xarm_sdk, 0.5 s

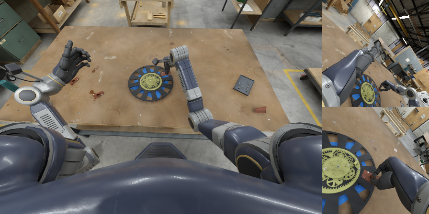R 613 -40 824, 0 0 -100, 97 22 0, 0, tips 16 39 124, 17 57 125, 7 45 63, -10 43 56, -22 42 51. L 473 297 1035, 33 -94 -3, -94 -33 -5, 0, tips 64 -96 80, 23 -80 104, 5 -84 111, -13 -78 105, -32 -69 91. Base. Head 0 64. Camera 97 -3 1351, 44 0 -90, 0 -100 0
right.set_servo_cartesian([612.7, -40.5, 823.6, 179.9, -0.2, 102.9])
right.set_gripper_position(0)
right.move_thumb(16.0, 39.0, 123.9)
right.move_index(16.6, 56.6, 125.0)
right.move_middle(6.6, 45.3, 62.7)
right.move_ring(-10.0, 43.4, 55.8)
right.move_little(-21.7, 41.6, 50.8)
left.set_servo_cartesian([473.0, 297.2, 1035.4, -120.5, -86.6, -130.1])
left.set_gripper_position(0)
left.move_thumb(64.3, -95.6, 79.9)
left.move_index(22.6, -80.0, 104.4)
left.move_middle(4.9, -84.2, 111.1)
left.move_ring(-13.2, -78.2, 105.5)
left.move_little(-31.5, -68.9, 90.8)
base.move(0.0, 0.0, 0.0)
head.move(0.0, 63.7)

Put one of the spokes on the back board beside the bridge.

right.set_servo_cartesian([612.7, -38.0, 823.7, 180.0, 0.1, 102.9])
right.move_thumb(18.2, 51.0, 119.8)
right.move_index(18.3, 45.1, 120.6)
right.move_middle(6.6, 44.7, 63.0)
right.move_ring(-10.1, 43.6, 55.6)
right.move_little(-21.4, 41.6, 50.8)
left.set_servo_cartesian([472.9, 300.5, 1034.4, -119.4, -86.7, -131.1])
left.move_thumb(64.2, -95.6, 80.0)
left.move_index(22.6, -80.2, 104.5)
left.move_middle(4.8, -84.4, 111.1)
left.move_ring(-13.1, -78.2, 105.4)
left.move_little(-31.6, -68.2, 91.0)
base.move(-0.6, 1.3, 0.0)
head.move(-0.1, 63.6)
